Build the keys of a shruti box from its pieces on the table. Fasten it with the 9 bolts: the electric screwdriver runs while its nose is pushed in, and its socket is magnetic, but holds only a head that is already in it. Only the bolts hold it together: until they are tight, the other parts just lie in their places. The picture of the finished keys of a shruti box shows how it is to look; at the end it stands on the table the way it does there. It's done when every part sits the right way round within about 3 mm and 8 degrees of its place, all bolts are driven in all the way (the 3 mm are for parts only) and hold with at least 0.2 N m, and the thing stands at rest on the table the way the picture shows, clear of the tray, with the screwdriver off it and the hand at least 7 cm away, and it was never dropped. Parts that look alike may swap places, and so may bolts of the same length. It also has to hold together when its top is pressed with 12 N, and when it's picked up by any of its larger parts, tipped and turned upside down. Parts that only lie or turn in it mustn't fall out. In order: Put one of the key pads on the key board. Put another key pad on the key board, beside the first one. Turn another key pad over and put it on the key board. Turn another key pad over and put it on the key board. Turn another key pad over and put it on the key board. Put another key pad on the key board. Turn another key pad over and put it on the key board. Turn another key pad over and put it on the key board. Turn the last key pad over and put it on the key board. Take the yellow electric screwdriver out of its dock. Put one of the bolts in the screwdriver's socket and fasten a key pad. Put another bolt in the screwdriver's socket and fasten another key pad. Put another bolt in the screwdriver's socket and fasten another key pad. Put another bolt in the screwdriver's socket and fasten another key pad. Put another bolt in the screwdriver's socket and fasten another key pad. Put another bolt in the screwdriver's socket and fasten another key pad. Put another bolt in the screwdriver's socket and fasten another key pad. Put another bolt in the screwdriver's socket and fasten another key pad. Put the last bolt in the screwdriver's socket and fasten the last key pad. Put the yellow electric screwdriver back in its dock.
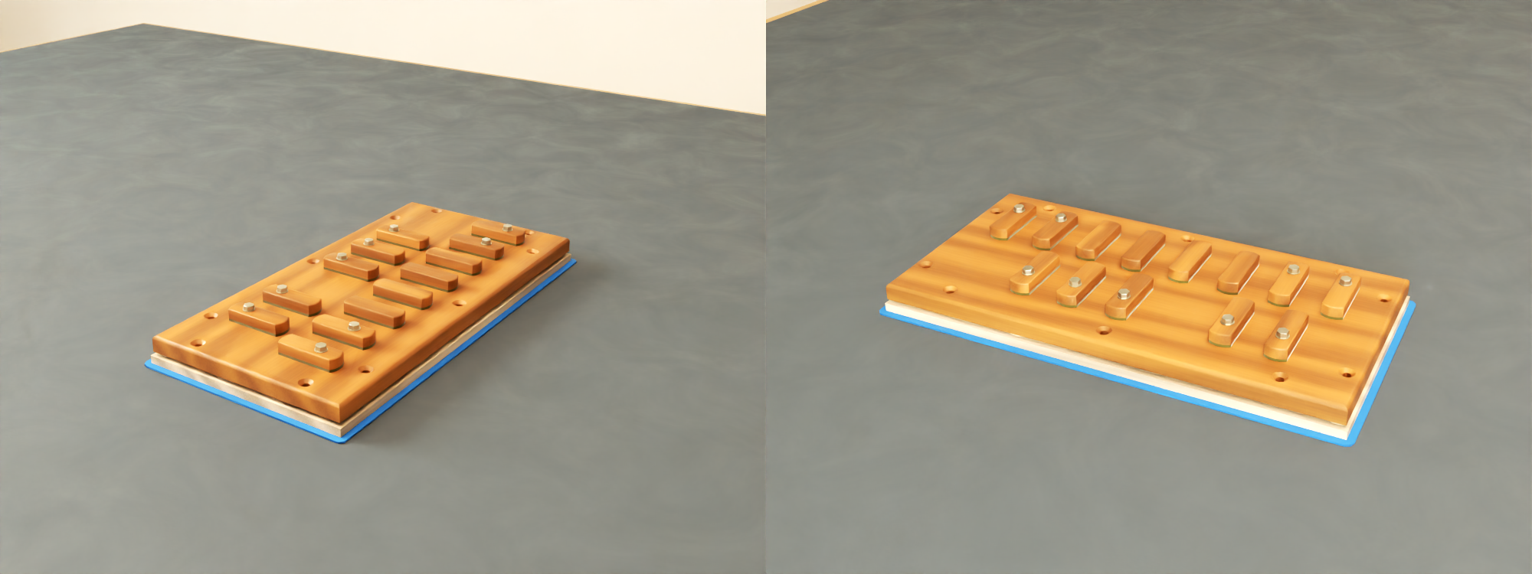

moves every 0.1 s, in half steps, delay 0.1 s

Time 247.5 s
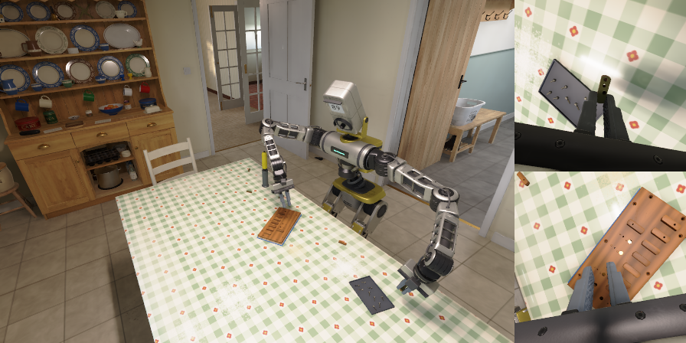C528 R531705540523590464406511468019e510630626 L619718424478591534557541429011e668653465

R529442448484564439500 L430468586537502525500
R529442448487560436500 L431464580537502525500
R527442447490554433500 L430466580535502524500
R523440448491550429500 L428468579535502524500
R525438449495546424500 L423466580537502525500e485504496
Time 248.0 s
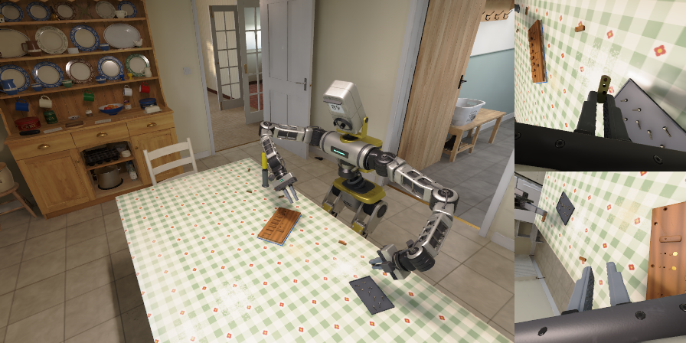C528 R538689526541564436424564515019e509636631 L600708446461569561543573446011e668654465

R527438449497540422500 L421464580537500525500
R526454451498528435500 L424462576535500524500
R526476453497518451500 L427464575535500524500
R522492458498510470500 L427466575534500526500
R522504467499504487500 L429466575534502526500
